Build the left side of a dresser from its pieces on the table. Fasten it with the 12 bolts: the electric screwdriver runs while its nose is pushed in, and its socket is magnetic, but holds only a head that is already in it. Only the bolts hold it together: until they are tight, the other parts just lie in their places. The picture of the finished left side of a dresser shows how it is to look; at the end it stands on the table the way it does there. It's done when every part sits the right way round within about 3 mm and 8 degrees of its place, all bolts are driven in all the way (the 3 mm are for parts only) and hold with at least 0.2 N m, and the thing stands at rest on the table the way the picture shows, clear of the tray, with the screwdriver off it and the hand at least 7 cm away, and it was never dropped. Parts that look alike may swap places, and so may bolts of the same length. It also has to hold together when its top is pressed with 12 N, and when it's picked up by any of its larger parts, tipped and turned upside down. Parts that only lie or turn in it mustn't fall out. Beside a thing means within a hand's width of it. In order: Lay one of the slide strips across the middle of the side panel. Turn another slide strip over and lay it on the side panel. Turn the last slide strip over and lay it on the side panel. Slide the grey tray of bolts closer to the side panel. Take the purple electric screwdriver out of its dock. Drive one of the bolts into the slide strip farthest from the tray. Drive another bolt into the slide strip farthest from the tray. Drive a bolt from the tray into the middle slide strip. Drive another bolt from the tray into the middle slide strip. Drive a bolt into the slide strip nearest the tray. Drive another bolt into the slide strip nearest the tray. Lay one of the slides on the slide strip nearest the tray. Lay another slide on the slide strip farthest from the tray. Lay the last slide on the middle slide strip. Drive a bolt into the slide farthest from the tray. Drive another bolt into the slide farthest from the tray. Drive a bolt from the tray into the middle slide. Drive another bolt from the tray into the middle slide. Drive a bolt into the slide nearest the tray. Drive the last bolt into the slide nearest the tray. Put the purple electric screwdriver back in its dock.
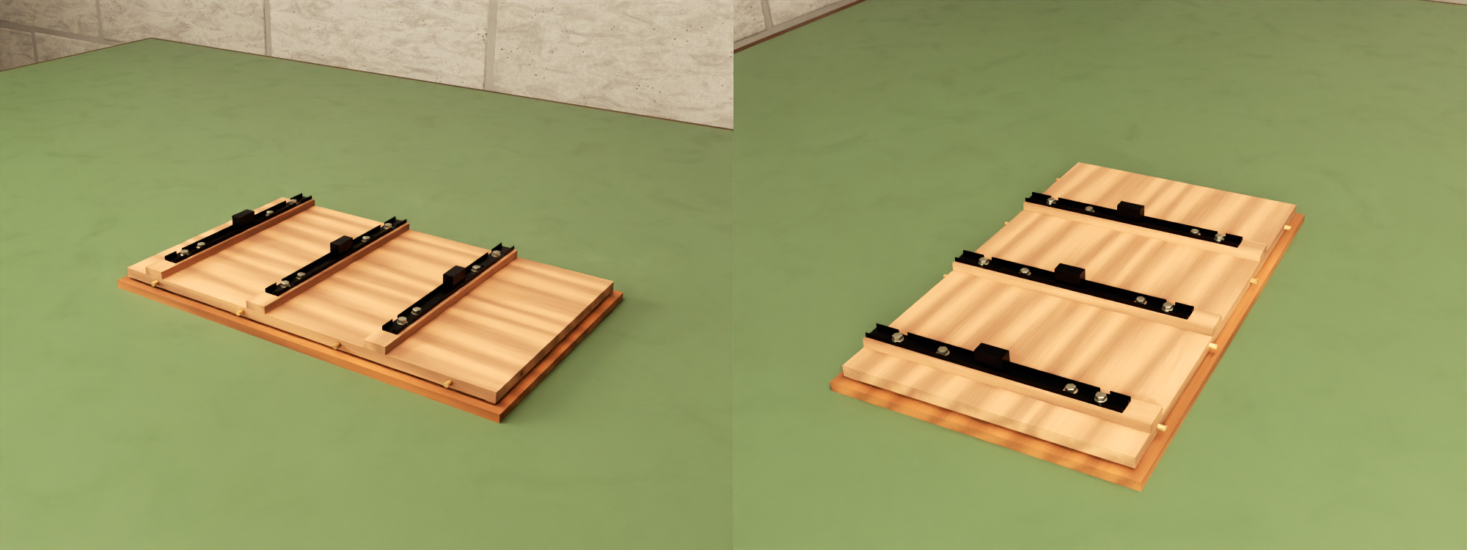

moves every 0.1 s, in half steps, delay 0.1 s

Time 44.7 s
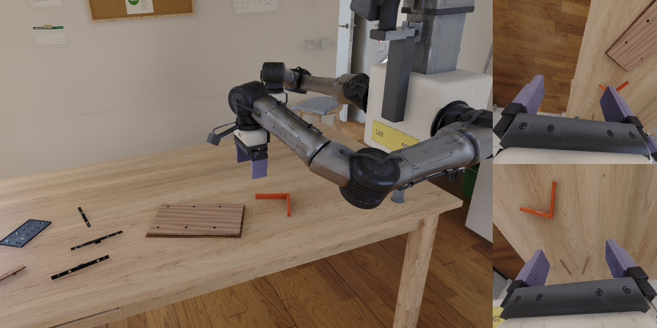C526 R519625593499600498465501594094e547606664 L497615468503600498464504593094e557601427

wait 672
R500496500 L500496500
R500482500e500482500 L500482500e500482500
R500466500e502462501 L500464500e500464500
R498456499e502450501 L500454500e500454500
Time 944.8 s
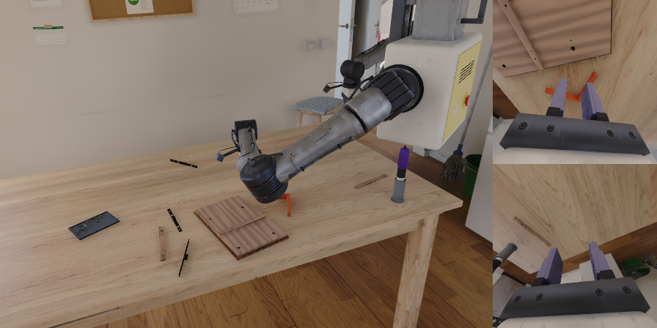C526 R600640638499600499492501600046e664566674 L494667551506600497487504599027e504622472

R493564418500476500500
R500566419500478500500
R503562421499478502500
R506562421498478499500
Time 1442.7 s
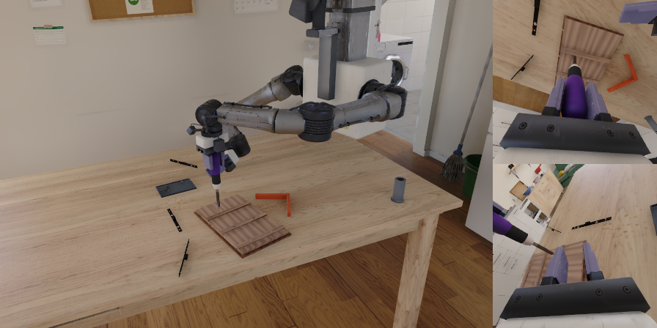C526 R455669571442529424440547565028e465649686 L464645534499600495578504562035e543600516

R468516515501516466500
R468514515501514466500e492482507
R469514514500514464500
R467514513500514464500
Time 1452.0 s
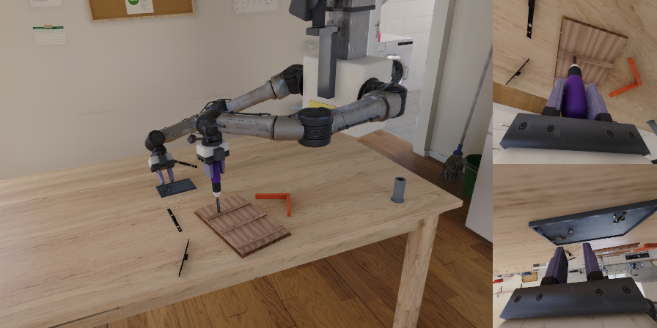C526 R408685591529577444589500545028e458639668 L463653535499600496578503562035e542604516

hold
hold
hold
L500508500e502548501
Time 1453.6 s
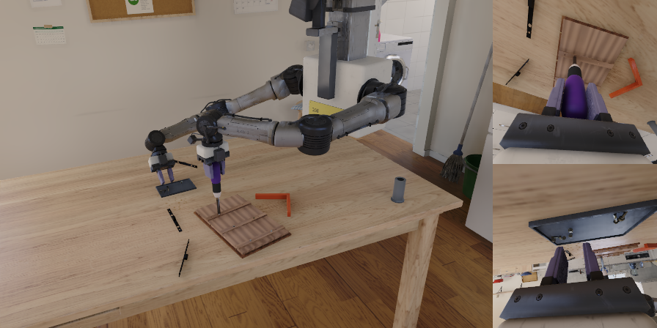C526 R408685591529577444589500545028e458639668 L463653535499600496578504562035e543610517

R500502500500500500480
R502504501
R502506501
R500508500
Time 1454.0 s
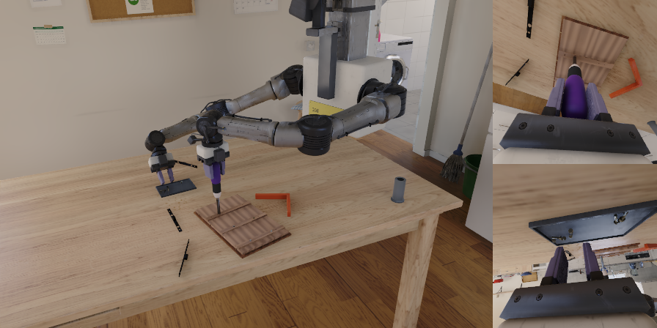C526 R408686591529577444589500545022e459640668 L463654535499600496578504562035e543610517

R500510500
R502512501
R500512503 L499508502
R500510503
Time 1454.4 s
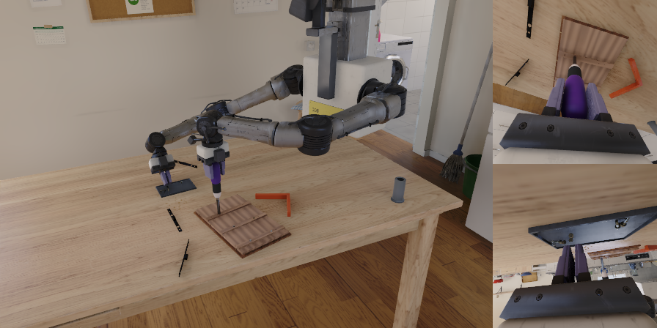C526 R408688591529577444589500545006e459641667 L463654535499600496578504562035e543610517

R502510501
R502512501 L500508500
R500512500
R500510500
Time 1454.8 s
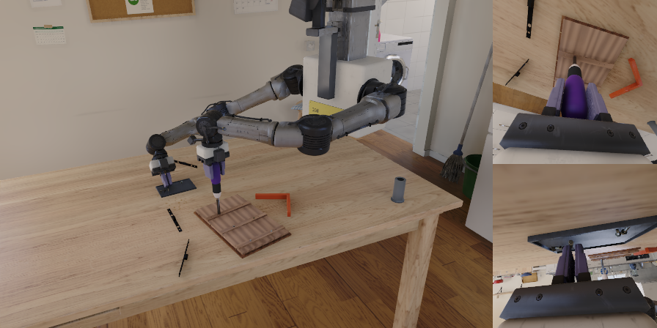C526 R409690592529577444589500545006e459642666 L463654535499600496578504562035e543611517

R500508500
R500500500
L500510500
hold
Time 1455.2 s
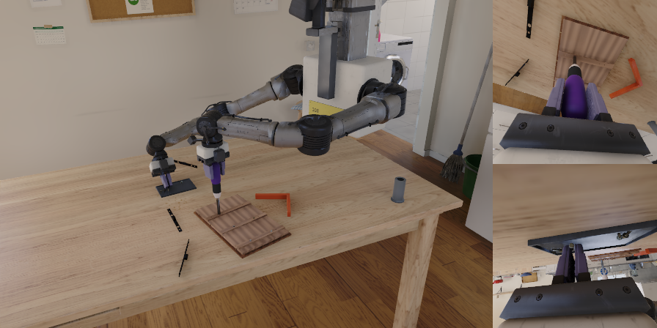C526 R408690591529577444589500545006e459642666 L463654535499600496578504562035e543611517

hold
hold
hold
hold
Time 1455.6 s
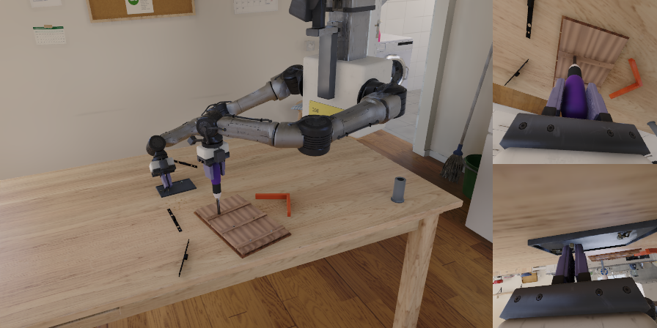C526 R408691591529577444589500545006e459642666 L463654535499600496578503562034e543611517

hold
R500500503500500500497
hold
L499510502
hold
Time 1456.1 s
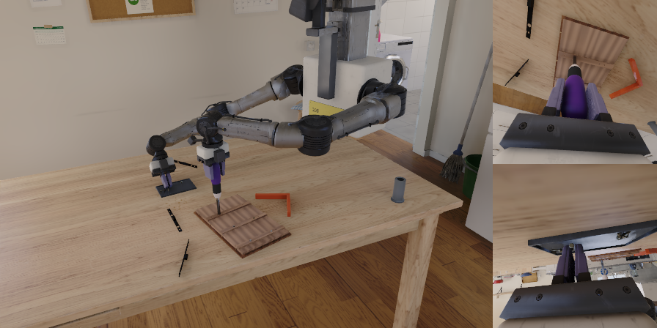C526 R408690592529577444589500545006e459642666 L463654535499600496578503562034e543611517

hold
hold
hold
hold
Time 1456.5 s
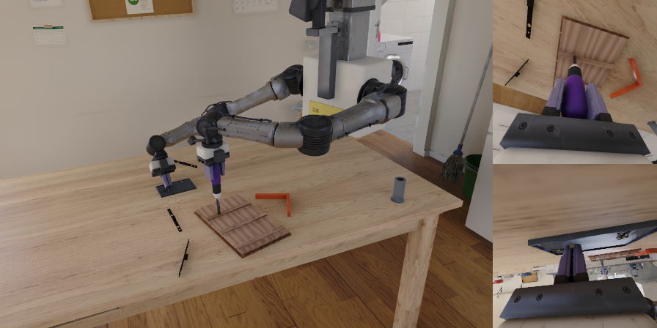C526 R408690591529577444589500545002e459642666 L463654535499600496578503562034e543611517

hold
R500496500
R500490500
R499482502
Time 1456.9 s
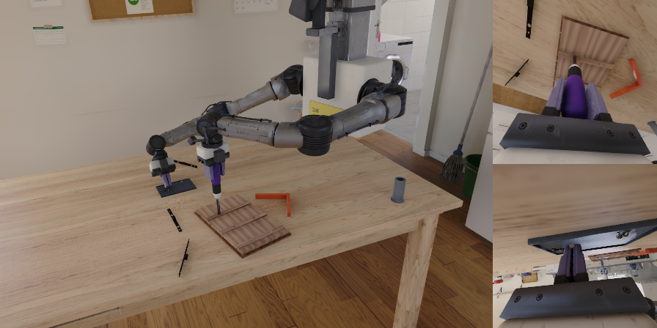C526 R408689591529577444589500545002e459641667 L463654535499600496578503562034e543611517

R499474502
R499466502
R500468500
R502482501
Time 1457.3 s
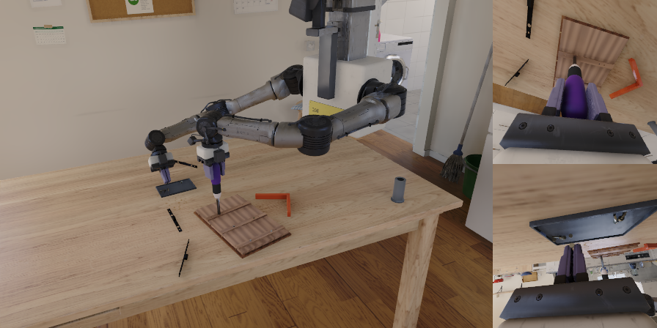C526 R408683591529577444589500545002e458639669 L463654535499600496578503562034e543611517

hold
R502500501
R500500500
hold
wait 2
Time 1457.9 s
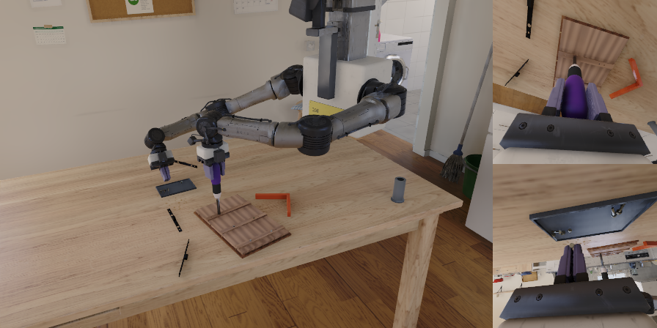C526 R408682591529577444589500545002e458639669 L463654535499600496578503562034e543611517

hold
hold
hold
hold
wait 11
